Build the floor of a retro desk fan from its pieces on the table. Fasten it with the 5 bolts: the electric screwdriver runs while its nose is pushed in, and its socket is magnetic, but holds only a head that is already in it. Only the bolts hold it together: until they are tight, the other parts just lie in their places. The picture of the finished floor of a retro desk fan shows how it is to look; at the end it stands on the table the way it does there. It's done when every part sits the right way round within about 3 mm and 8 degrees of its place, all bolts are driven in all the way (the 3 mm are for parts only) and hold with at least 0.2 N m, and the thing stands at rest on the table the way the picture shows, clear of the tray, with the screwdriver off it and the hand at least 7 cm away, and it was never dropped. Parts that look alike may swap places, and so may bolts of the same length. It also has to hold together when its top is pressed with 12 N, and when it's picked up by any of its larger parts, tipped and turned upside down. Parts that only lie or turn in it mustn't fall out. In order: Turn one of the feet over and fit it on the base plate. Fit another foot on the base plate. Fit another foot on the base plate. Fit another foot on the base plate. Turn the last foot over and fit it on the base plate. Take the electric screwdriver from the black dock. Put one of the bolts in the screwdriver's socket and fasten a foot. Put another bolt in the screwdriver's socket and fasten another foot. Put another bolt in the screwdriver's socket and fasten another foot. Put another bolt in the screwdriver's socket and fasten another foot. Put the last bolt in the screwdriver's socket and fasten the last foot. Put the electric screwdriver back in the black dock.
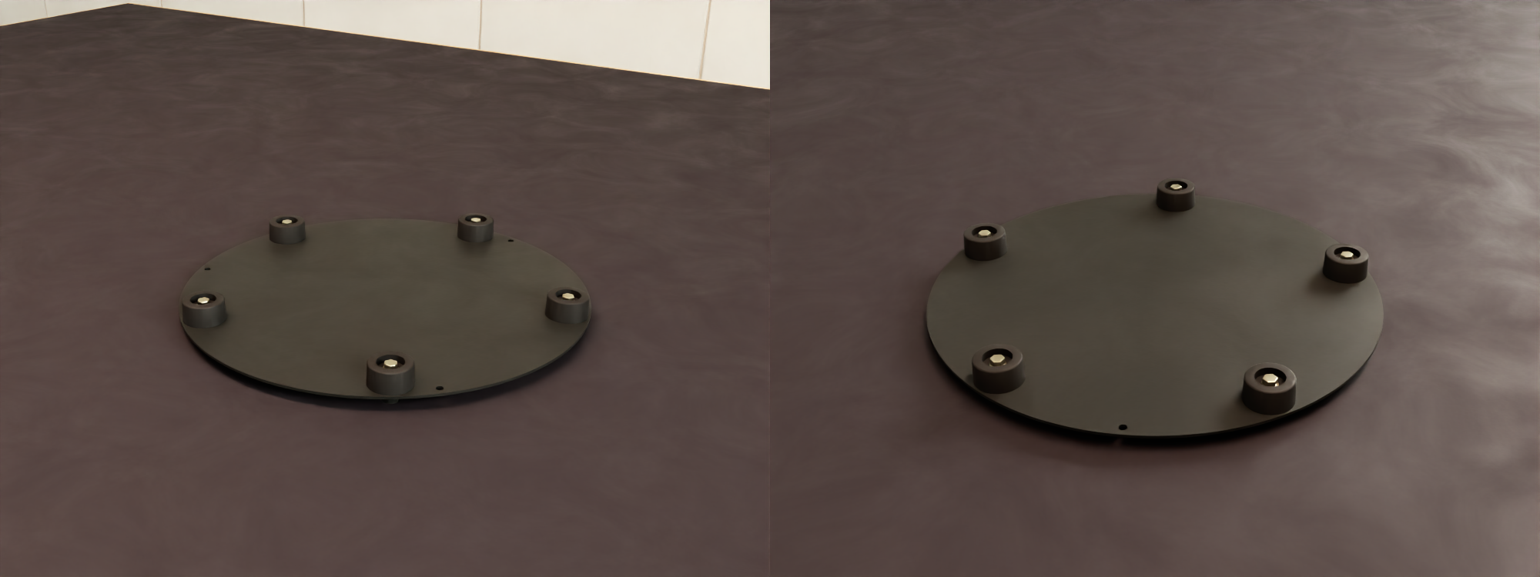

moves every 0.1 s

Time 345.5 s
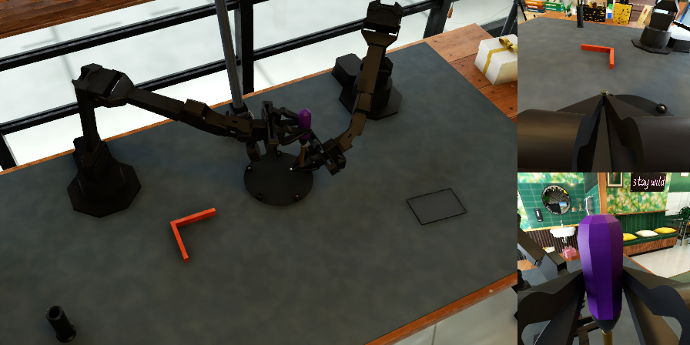C548 R529739498599508510509511401030 L520797514416540462459501591002

R513497497499503497500 L526472469486480518500
R507500504500501497500 L525476472487481514500
R504496508 L521482478490484510500
R502495508 L517486484493488507500
hold
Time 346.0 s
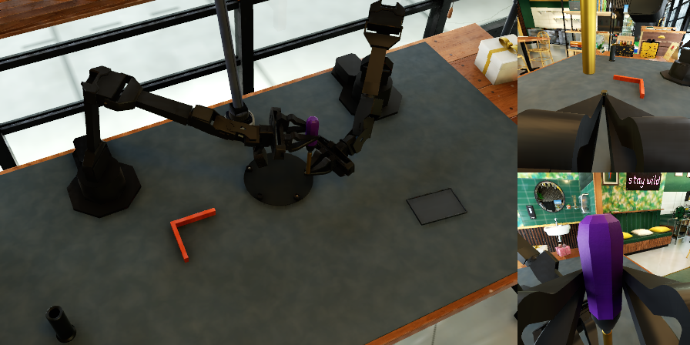C548 R533743497599508507506510401030 L527790504423518439439505579002

hold
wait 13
L503495498
hold
hold
R498488505
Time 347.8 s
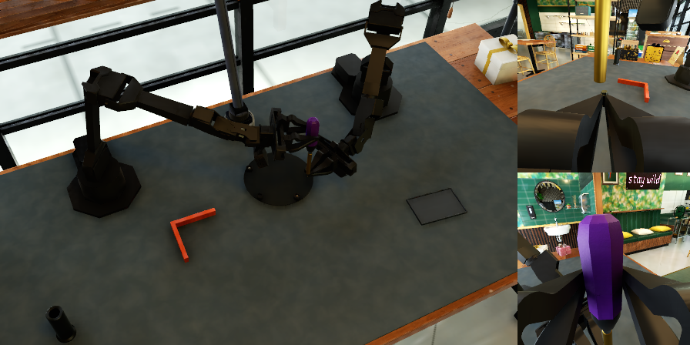C548 R533744497599508507506510401030 L528789503424516437437505577002

R499489505
R499489506
R499489507
R500490508
R500491507500500498500
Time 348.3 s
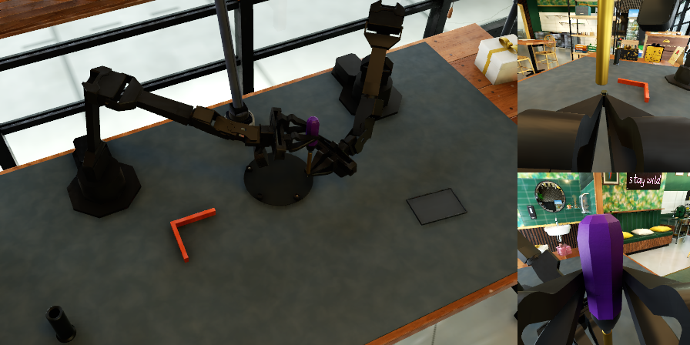C548 R533744498599508507506510401030 L528789503424516437437505577002

R500491507
R499491507
R499491506
R499491505
R499491504
